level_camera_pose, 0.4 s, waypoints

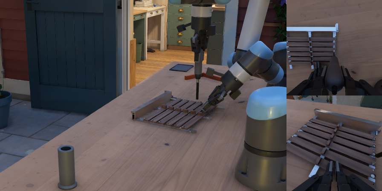R 245 474 1426, -65 76 7, 11 1 99, 6. L 221 310 1546, 0 100 0, 50 0 87, 34. Camera 513, 0 29 96, 100 -1 0
R561619607435576507511501599006 L555578637500600500550500587034

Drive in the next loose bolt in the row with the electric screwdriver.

R561619607436576507511501599008 L558577635500600499550501587024
